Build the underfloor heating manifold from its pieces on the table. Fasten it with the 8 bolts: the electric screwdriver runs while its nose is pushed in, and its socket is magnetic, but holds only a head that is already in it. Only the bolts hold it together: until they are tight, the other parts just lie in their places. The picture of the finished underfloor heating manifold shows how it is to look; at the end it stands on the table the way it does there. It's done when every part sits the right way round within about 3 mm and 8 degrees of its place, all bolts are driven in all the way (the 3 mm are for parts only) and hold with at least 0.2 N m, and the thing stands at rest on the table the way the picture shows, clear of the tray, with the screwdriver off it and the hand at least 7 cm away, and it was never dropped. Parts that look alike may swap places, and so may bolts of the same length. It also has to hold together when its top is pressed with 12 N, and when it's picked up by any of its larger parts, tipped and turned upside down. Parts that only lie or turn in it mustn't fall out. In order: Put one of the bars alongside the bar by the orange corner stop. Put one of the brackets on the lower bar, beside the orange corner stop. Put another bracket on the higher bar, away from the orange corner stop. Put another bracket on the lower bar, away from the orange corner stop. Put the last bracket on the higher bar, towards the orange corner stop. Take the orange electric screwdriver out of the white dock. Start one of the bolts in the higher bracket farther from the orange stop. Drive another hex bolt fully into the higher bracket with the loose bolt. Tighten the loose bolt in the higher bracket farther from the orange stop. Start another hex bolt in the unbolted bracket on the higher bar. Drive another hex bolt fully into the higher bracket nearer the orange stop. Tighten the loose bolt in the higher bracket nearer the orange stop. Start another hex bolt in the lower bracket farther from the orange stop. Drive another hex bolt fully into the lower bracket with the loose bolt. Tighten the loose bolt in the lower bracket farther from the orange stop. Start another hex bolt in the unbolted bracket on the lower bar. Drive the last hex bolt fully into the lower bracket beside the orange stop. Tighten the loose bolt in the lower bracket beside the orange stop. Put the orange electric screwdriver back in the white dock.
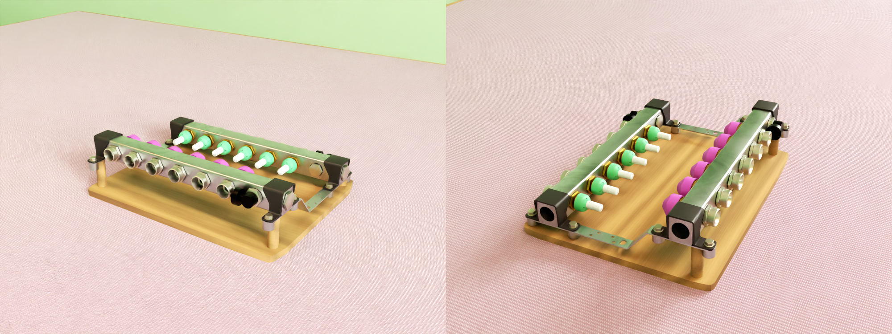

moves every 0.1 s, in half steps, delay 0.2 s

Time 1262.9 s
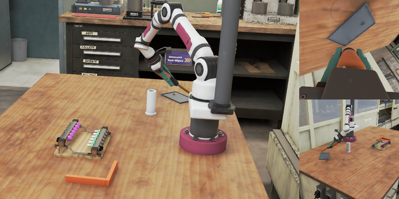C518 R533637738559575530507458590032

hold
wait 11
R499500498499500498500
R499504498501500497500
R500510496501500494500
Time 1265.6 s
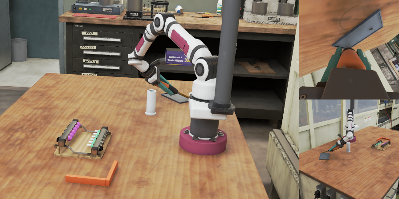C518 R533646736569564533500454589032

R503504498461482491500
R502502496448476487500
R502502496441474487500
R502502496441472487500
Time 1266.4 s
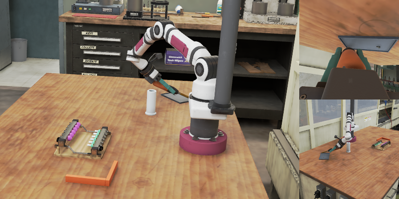C518 R534647735574566512466521592032

R503500498464486491500
R502502499487494498500
R500502500509506504500
R501502502530516510500
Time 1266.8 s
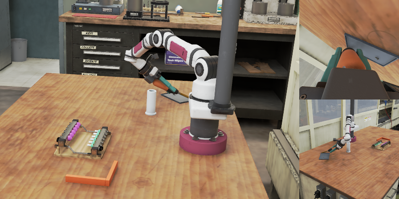C518 R534646734577563505458545579032

R501502502546522514500
R499500503554528516500
R499500503557530517500
R500502504560530517500
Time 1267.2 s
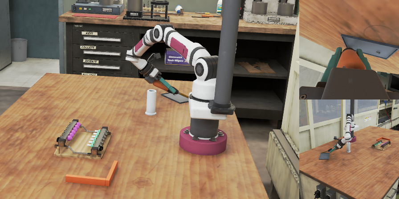C518 R533647735573566513468517593032

R500500504560530517500
R500500504557530517500
R502498503552526515500
R503500501540520511500
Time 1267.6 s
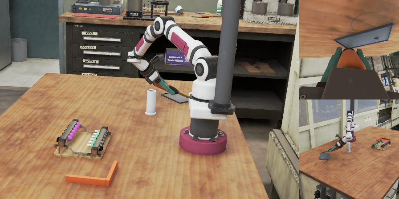C518 R533647736570566527488474596032

R503500501521512508500
R503500501498502501500
R503502498475490494500
R502502496459482490500
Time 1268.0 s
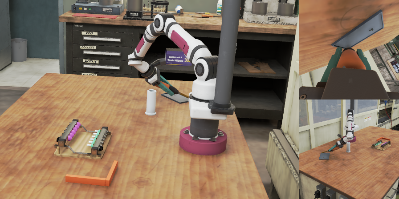C518 R533647736569564532498457590032

R504502495447476486500
R504500495441472484500
R504500495439472485500
R504500495442474486500
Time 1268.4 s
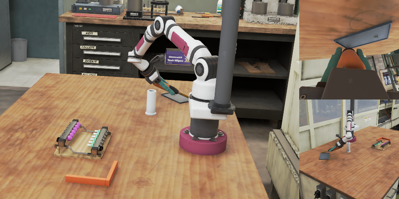C518 R533647735571567522479490597032

R504502495449476486500
R505500497461482491500
R503500498478490495500
R502498499
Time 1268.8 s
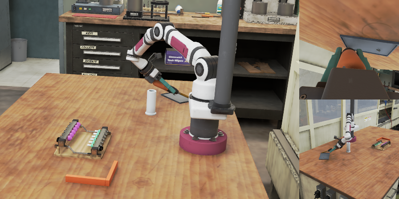C518 R534647734574566510464526590032

R497496499
R494492501
R490488504499502503500
R489484509501502506500
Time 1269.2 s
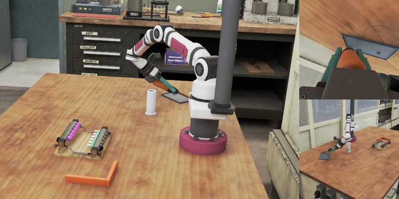C518 R533646734575566509463529588032

R489478516505504511500
R488476519508506514500
R491478515507506512500
R495486510
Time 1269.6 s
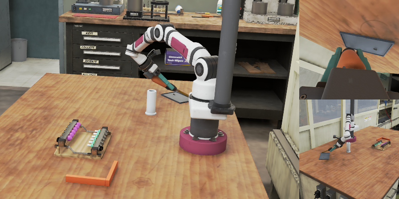C518 R531642737570571509464524590032

R496494505501500502500
R498498501
hold
hold
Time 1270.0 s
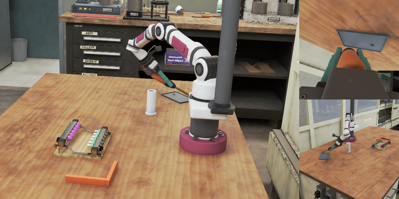C518 R530641738568573509464522591032

hold
hold
hold
hold
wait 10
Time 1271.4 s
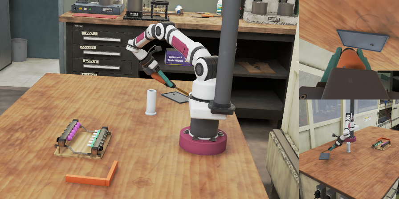C518 R530641738568573509464522591032

hold
hold
hold
hold
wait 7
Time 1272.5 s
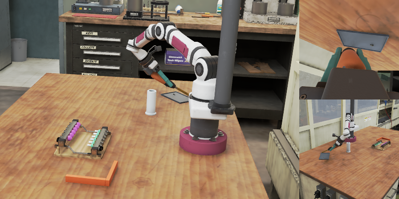C518 R530641738568573509464522591032

hold
hold
hold
hold
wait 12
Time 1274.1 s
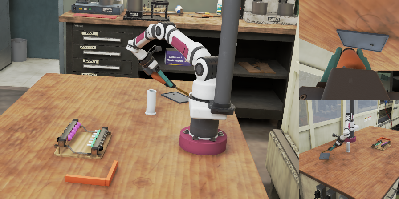C518 R530641738568573509464522591032

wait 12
R494496499501500502500
R483492496504502502500
R464486491508502505500
R441478484512502504500
R422472475516502507500
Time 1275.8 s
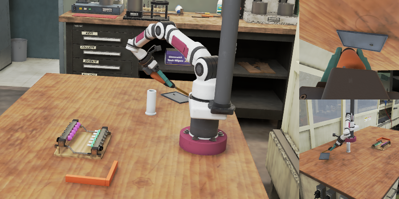C518 R528640738567573510465520592032

R408466469520502509500
R403464463520504514500
R402466459521504515500
R402468455521506515500
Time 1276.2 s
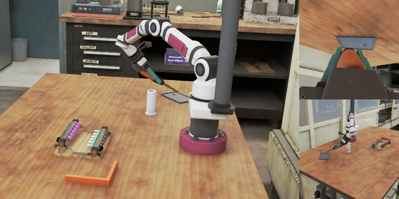C518 R511634733564575518465506594032

R402468447519506516500
R406470443518506517500
R409472439518506517500
R410474433518506517500
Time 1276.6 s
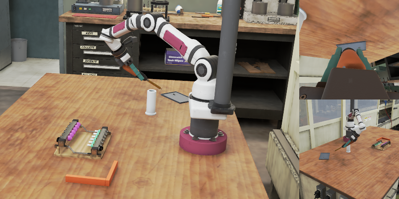C518 R491627723556578528469489594032

R415474430517506520500
R419474425515506521500
R420476420514508522500
R424478415514510522500
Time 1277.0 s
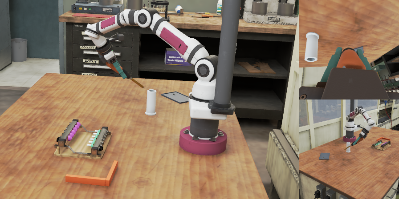C518 R473622709547581536476473593032

R431478414512510523500
R438480411510508524500
R442480409508510525500
R447480406508510525500
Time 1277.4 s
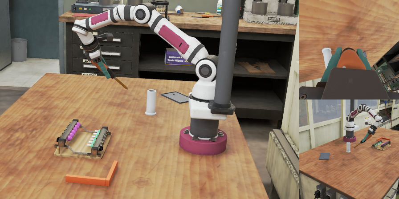C518 R458618692536584541487461591032

R450482404506510525500
R456484398504512526500
R463484394502512527500
R468486391502512527500
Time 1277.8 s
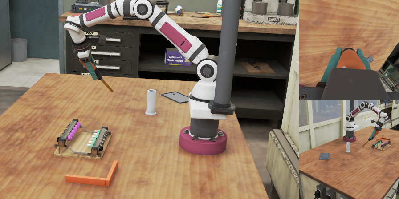C518 R448614672524586544500454589032

R474488389500514526500
R482488387498514527500
R489488387495514526500
R497490387495516526500
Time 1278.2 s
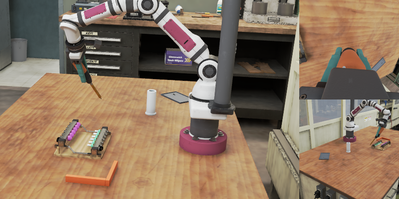C518 R441612650511589544517454587032

R505490389492518526500
R513494391490516525500
R523500392489516523500
R530506392486518523500
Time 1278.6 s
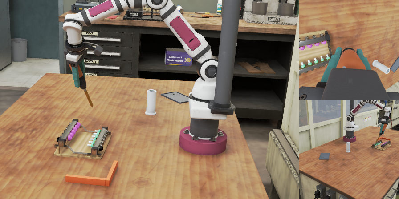C518 R441610627499591541535462586032

R536508391486520523500
R542510392485520521500
R547516396481520519500
R552522405480520517500
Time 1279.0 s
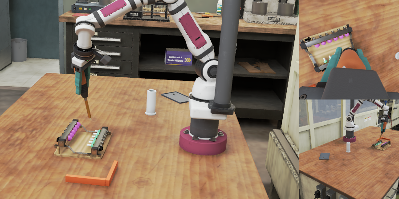C518 R448611605487593534551477583032

R558526411481518514500
R556530426483516510500
R547530446486514508500
R531526467489510505500
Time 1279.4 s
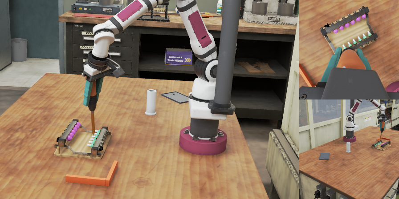C518 R458616586479595525564494577032

R517520482
R506512494
hold
R500500500
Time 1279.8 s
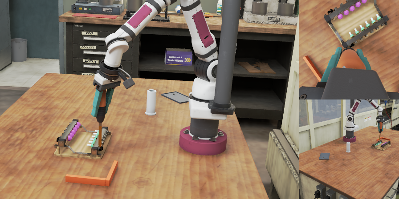C518 R464621580478595520568500573032

hold
hold
hold
hold
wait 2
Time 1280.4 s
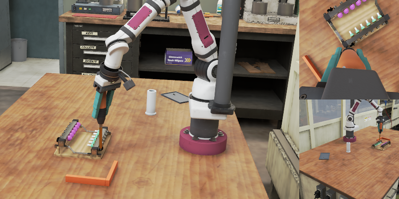C518 R464622580478595520568500573032

hold
hold
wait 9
R499502498
R499506498
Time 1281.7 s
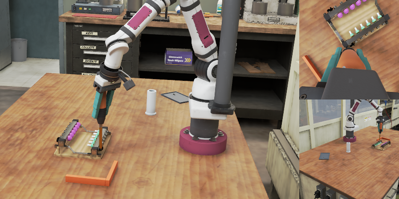C518 R464622580478595520568500573032

R500510496
R501512494
R501512497
R500510500
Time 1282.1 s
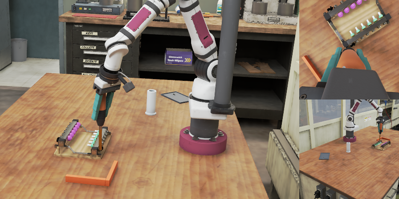C518 R464624579478595520568500573032

R500506500
R500502500
R500500500
hold
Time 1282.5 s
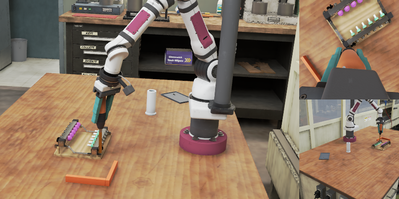C518 R464626579478595520568500573032

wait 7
R500500500
hold
R498500501
R497500499
R502500499
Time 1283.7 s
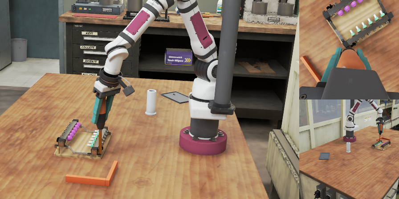C518 R464626579478595520568500573032

R504498500
R503498501
R498498504500500500500
R497500499
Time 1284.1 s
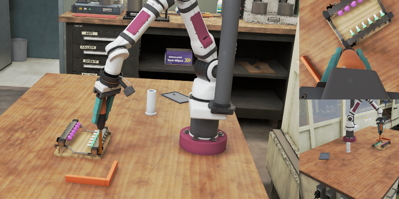C518 R464626579477595520568501573032

R500500496
R502500499
R500500504
R499500503
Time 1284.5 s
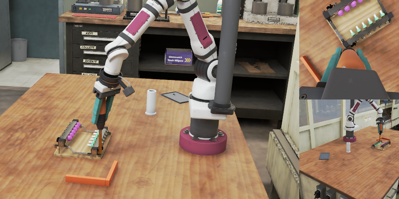C518 R464626579478595521568500573032

R496500498
R502500499
R504500502
R499500503
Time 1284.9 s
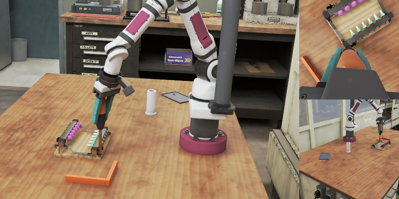C518 R464626579478595521568500573032

R494500501
R497500499
R503500498
R500500500
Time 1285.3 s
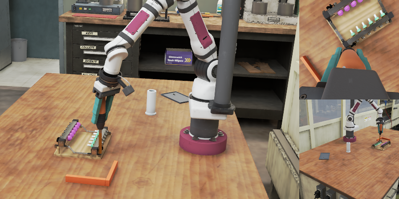C518 R464626579478596520568500573032

R497500502
R497500499
R500500496
R500500500
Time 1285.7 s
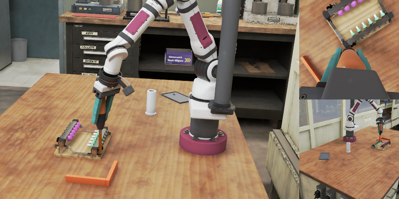C518 R464626579478596520568500573032

R500502504
R499502503
R496500498
hold
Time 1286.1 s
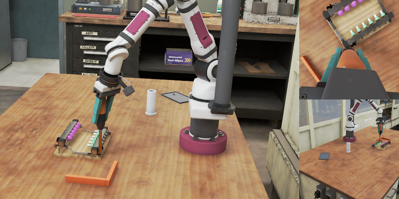C518 R464626579478595520568501573032

R500502500
hold
hold
hold
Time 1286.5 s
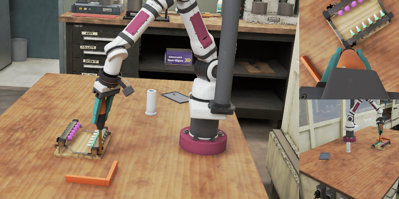C518 R464626579478595520568500573032

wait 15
R500504500
R500506500
R500506500
R498506501
R498506501
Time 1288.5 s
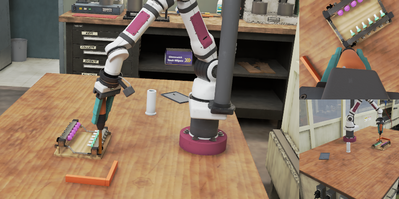C518 R464627579478595520568500573032

R498506501
hold
R499506498
R500506500
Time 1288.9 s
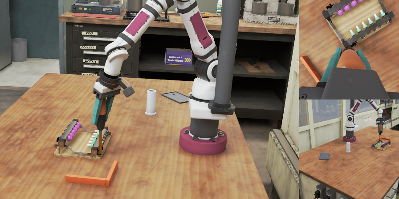C518 R464627579478595520568500573032

hold
R500504500
hold
hold
